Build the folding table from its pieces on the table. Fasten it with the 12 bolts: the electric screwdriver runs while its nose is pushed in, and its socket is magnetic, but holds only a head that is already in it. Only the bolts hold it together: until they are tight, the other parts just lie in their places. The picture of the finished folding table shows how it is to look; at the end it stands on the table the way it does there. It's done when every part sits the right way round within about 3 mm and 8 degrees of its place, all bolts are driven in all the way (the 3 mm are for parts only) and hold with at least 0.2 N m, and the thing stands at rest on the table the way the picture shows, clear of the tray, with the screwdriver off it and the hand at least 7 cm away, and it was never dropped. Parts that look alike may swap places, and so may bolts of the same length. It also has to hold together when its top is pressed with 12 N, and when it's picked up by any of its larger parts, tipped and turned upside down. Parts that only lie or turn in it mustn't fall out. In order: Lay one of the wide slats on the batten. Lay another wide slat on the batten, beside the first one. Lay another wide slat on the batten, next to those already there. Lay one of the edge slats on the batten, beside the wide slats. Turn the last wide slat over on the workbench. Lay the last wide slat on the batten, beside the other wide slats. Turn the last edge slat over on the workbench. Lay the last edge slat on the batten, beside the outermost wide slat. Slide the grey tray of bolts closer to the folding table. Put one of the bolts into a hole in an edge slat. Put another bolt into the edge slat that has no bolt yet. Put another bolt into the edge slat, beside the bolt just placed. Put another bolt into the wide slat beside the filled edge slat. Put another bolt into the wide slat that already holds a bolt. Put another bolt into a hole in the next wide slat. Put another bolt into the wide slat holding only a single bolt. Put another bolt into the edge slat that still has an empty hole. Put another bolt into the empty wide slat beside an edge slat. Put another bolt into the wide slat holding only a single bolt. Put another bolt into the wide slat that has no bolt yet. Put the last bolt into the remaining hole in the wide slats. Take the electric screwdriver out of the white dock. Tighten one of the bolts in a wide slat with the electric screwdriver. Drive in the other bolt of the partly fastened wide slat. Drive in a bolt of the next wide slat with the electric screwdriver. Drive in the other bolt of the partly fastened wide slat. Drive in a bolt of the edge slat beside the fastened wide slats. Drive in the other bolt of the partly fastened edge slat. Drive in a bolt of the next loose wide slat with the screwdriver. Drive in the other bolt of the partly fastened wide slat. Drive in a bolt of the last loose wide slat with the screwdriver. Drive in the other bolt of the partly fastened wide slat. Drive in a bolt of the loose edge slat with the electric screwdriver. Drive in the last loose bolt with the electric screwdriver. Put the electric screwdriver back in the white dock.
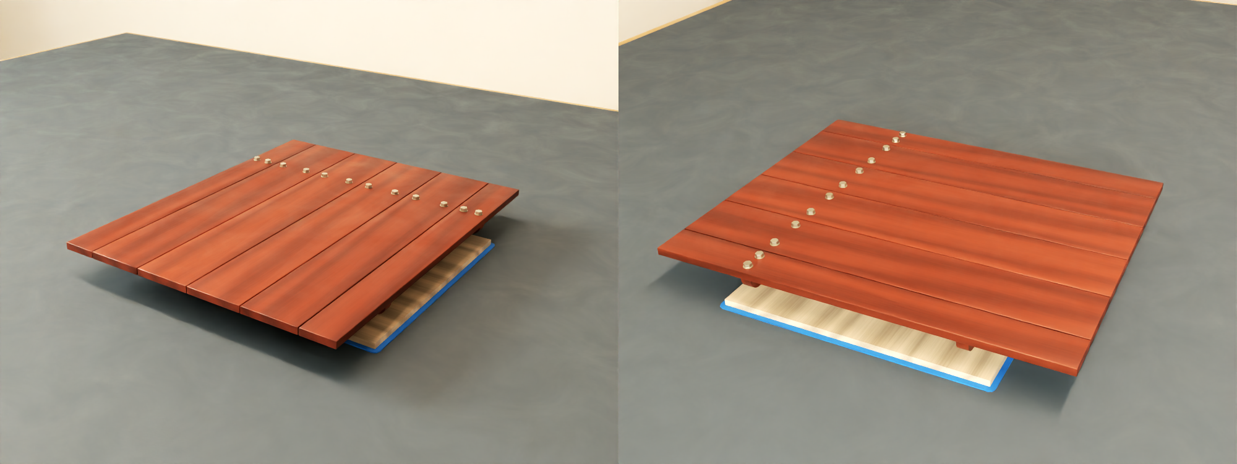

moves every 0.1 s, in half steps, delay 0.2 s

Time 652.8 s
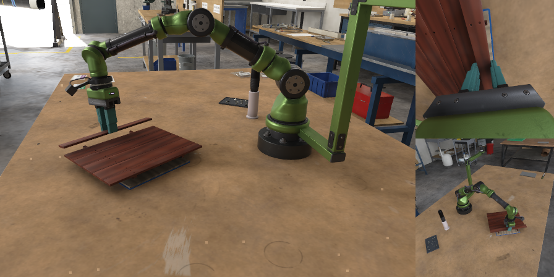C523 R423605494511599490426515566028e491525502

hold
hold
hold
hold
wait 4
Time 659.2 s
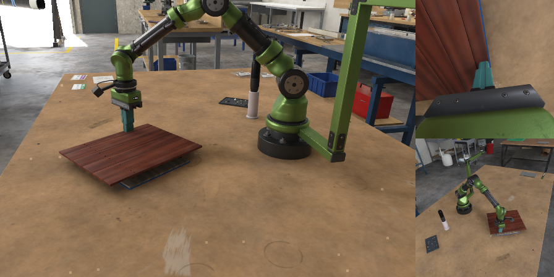C523 R434609508500600500426500567000e501511505

R500492497
hold
hold
hold
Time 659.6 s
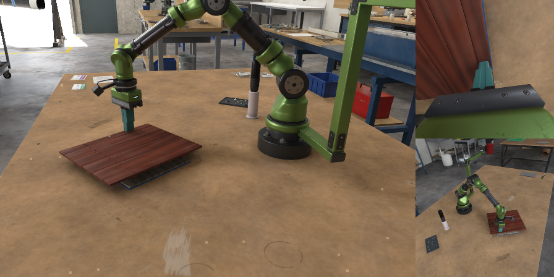C523 R435608507500600500426500567000e502511504

R498500501500500500514
R493494495500500500508
R489486486500500500517
R480488475
R469496466500500500527
R465502461
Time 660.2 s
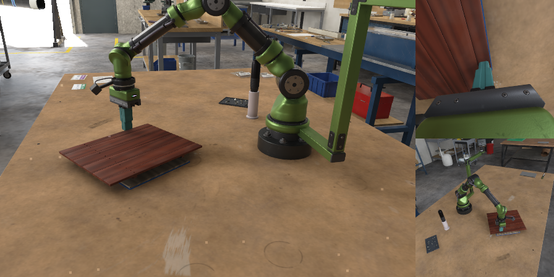C523 R433606506500600500426500567000e502511503

R464502462500500500508
R468502467
R476502473
R487502485
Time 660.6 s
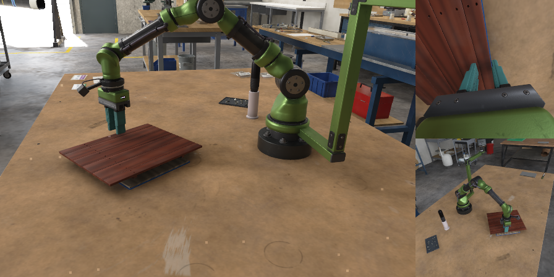C523 R426606498500600500426500568033e497516500

R495502494
hold
hold
hold
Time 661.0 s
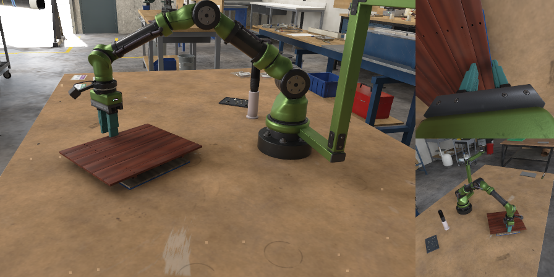C523 R423606494500600500426500568033e495519498

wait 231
R500484503
R502464509500500500504
R515460534500498500500
R537472568502496499507e530460537
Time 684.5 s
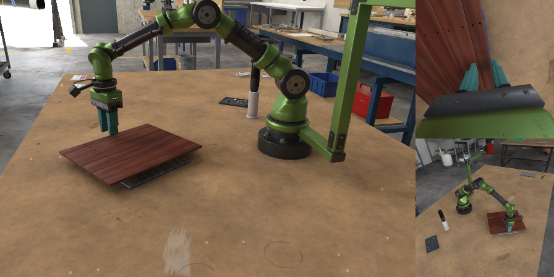C523 R423604495500600500426500567033e495519498

R550486589502494499500
R552494595502494499504
R552498597503494497500
R553498596502494496504
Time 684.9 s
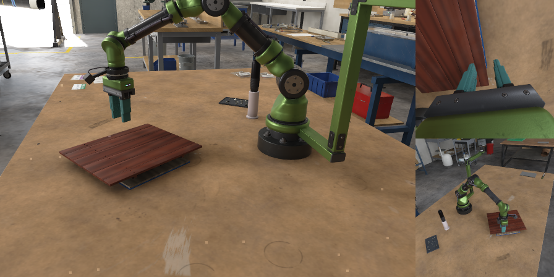C523 R431599510500600501424500565044e501511504

R556498594502494496500
R558498590503494497503
R558500587502494499500
R560502585502494499504
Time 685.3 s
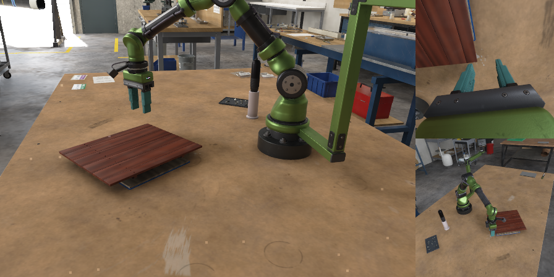C523 R441598528502600502421500562048e508506512

R561502587503494497500
R565502589503494497504
R565502589503494497500
R567504588503494497504
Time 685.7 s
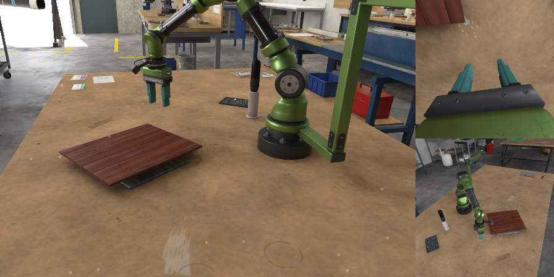C523 R456599549503600504418500558059e515502518

R568504586503494497500e529494536
R570504585502494499504
R570502582503494497500
R572502578503492497504
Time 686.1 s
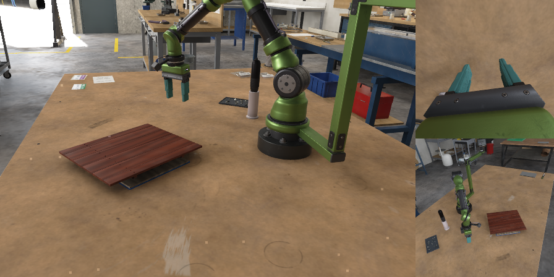C523 R471599568504600506416500554067e521500525

R573502580503492497500e509502514
R576504583502494499504e496506508
R574506581503494500500e492510512
R575506578504494499503e493512516
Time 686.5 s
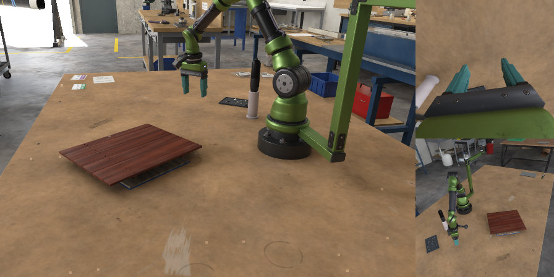C523 R487600586505600508413500549075e525500530

R575508573503494497500e491516520
R578510573503494497504e490520526
R579510575503494497500e490524532
R582508575503494497503e491528536
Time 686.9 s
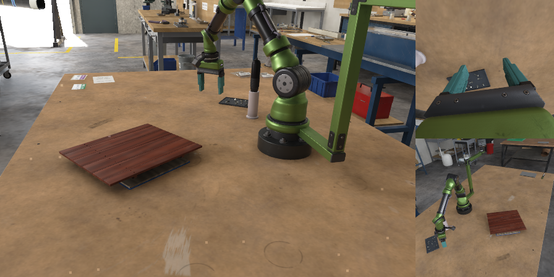C523 R503602603505599510411500545082e524503534

R582506575503494500500e493532539
R581508573503494500504e494536543
R580510569503494497500e496540545
R575512563503494497500e498544545
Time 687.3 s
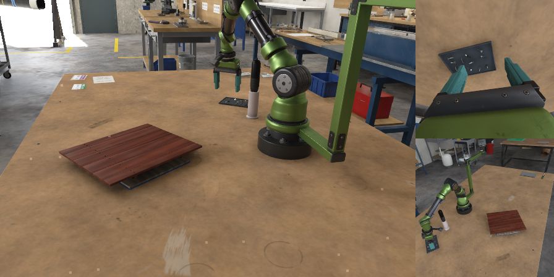C523 R521603619505599512409500541089e522509542

R560514551503494500500e498542538
R540518537503496500500e496536529
R521514519
R508506506
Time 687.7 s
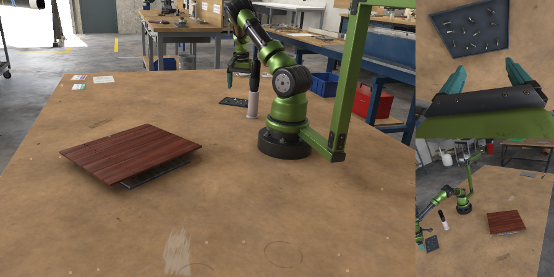C523 R535606631505599514407500537089e521518552

R501502502
hold
hold
hold
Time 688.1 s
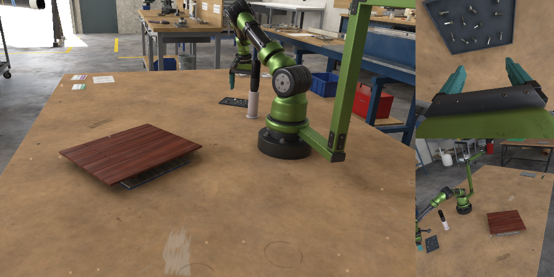C523 R537608633505599514407499537089e521521554

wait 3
R502502499
R502512496e486510499
R502522493e477520498
R501530494e476526502
R502530499
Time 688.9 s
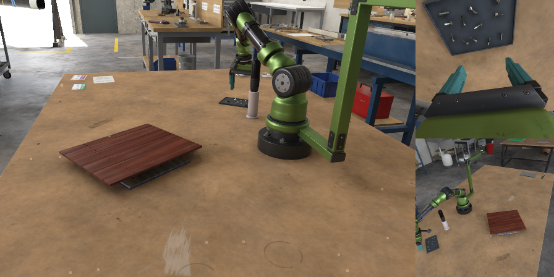C523 R537609633505599515407499537089e520522554

R500526500e484524506
R500520500
R500514500
R500508497
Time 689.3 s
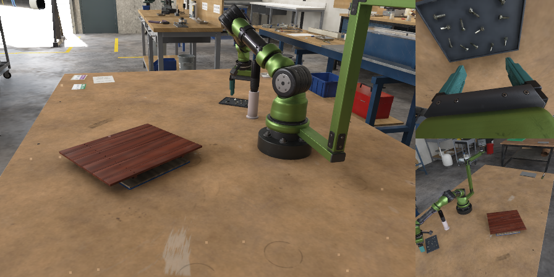C523 R537615632505599514407499537089e516527555

R498504491
R493500485500502500500
R495500478500508500500
R494500471500512500500
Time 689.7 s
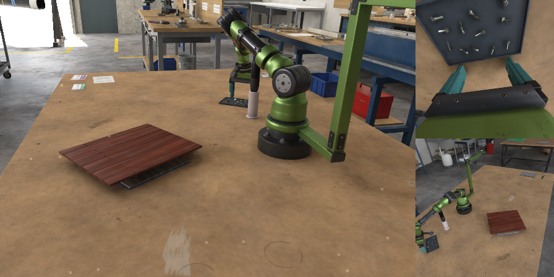C523 R537617631505599514407500537089e515528554

R490504456497518500500
R486506445496520501500
R478506435495524504500e467490457
R472506428495526504500
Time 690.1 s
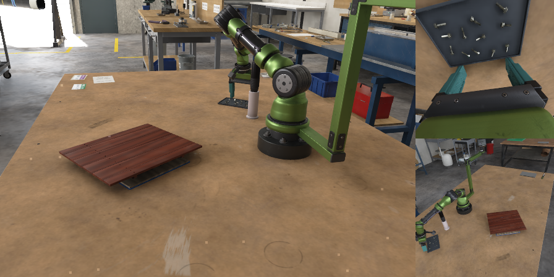C523 R537616627508598516410500544089e512526550

R465506425494526502500
R463506427494526502500
R457508429495524504500
R453508433494522505500
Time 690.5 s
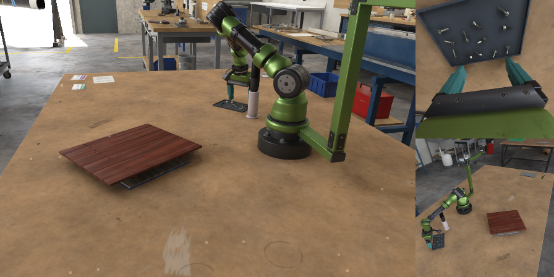C523 R534616615510598515419500558089e505523541

R451508437494520505500
R448508439494520505500
R442508436494518505500
R445506439495514504500
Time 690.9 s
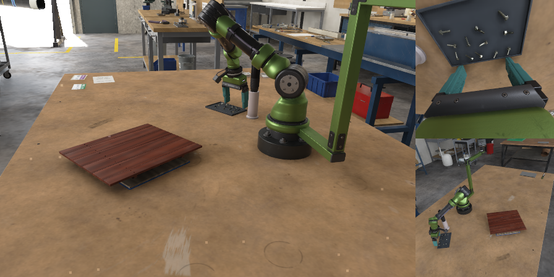C523 R527616603513598514429499571089e500522530

R443506443495512504500
R439510444494510505500
R440508449494508505500
R437508448494508505500
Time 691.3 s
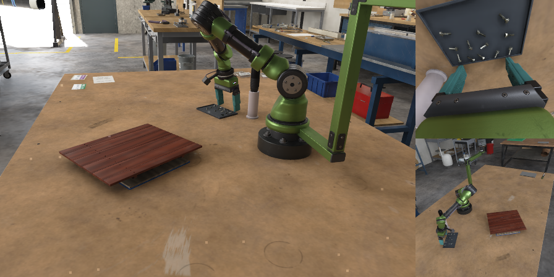C523 R518616592514598512438500578089e495523518

R433510449
R433508449495504507500e489510452
R438504453
R434502451
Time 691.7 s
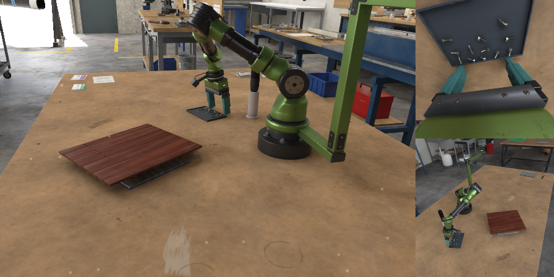C523 R507616584514599510442500581089e492524509

R431504453
R428506456495496504500
R429506455495494504500
R429508455497494505500
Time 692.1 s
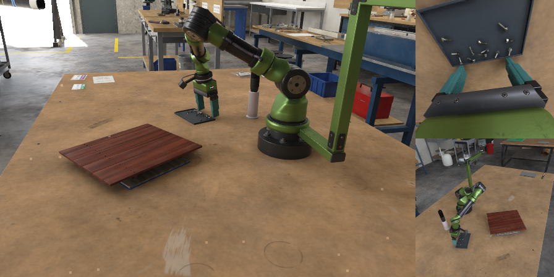C523 R497616576515598511443500582089e490526499

R436508460497492505500
R443506462
R452506467494494505500
R459504472
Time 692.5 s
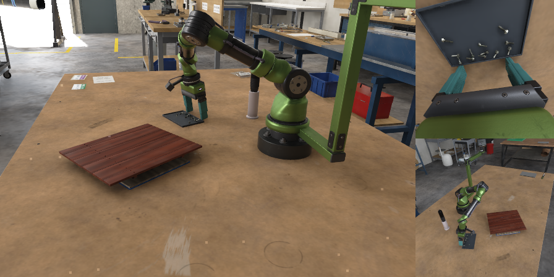C523 R486616569515598512440499580089e490528493

R484496487
R497488497
hold
R501496502
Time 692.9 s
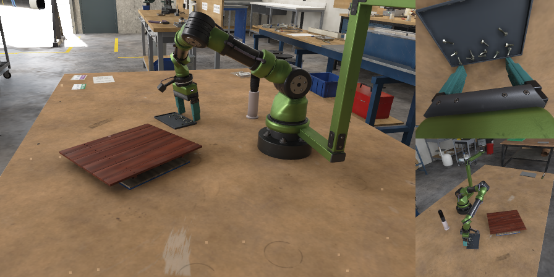C523 R480616565513599510439500579089e490528490

hold
hold
hold
hold
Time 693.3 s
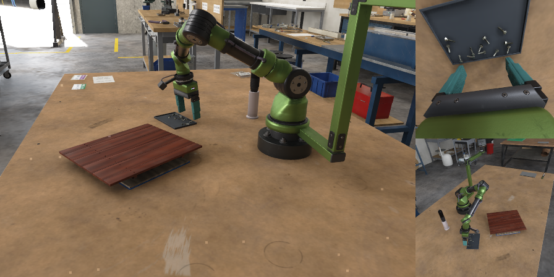C523 R480615565512599509438500579089e491527490

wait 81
R500500500500500500496
R502490490500512500500
R505476475498532501486
R510468458498554504500
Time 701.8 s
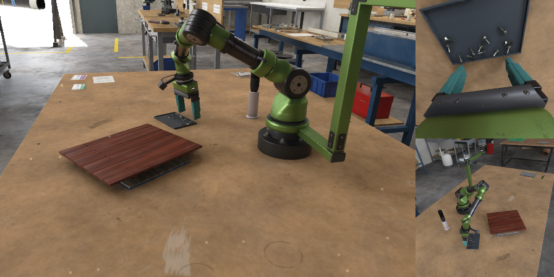C523 R480615565512599509439500579087e491527491

R517466448498572504488e510502453
R519466448500578497500
R517466455500578487486
R507474484498564463500
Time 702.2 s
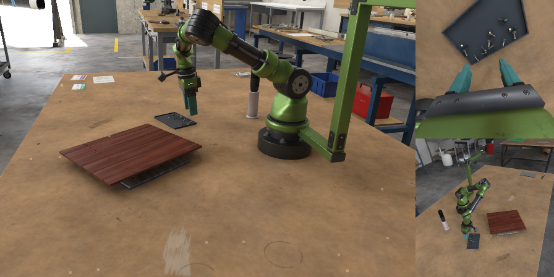C523 R483608556513599503479500598063e493526483

R498480520493542438485
R491490546490518431500
R483500555491496435500
R475510554491480445479
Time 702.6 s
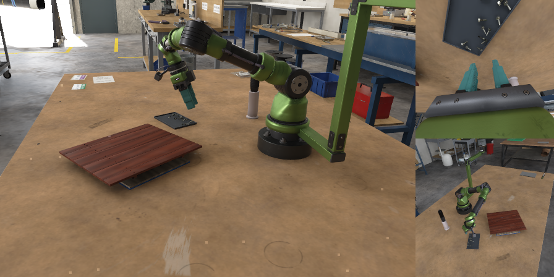C523 R484602554538592493518501598035e489533486

R459522544497460471500
R447532530499444496489
R456538513498452507500
R473538504499472508500
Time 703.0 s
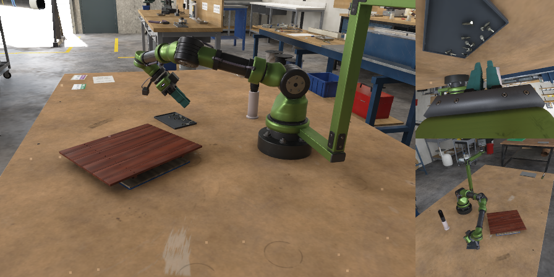C523 R477605565570572501499500600009e483545505

R487524500499488506500
hold
hold
hold
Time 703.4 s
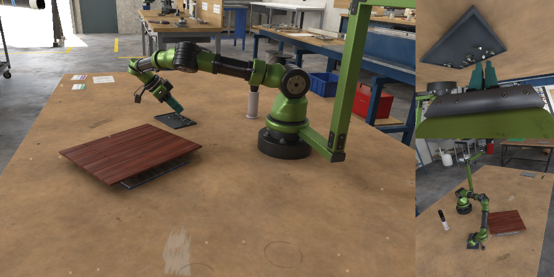C523 R472611567566574512481500598009e482549502

hold
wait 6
R500504500
R501510502
R503512503
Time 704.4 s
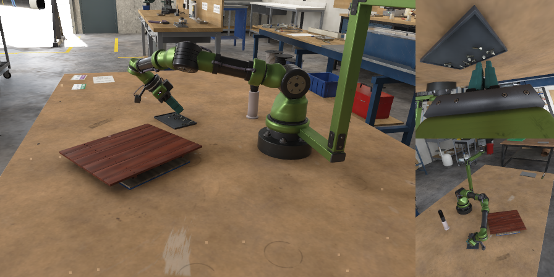C523 R472611566566574512481501598009e482549501

R501512502
R500510500
R500510500
R500508500
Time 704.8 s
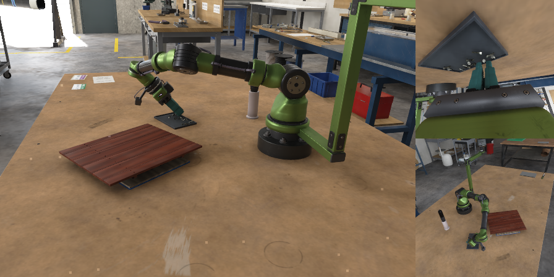C523 R472614567566574512481501598009e482550502

hold
R500504500500500500491
hold
hold
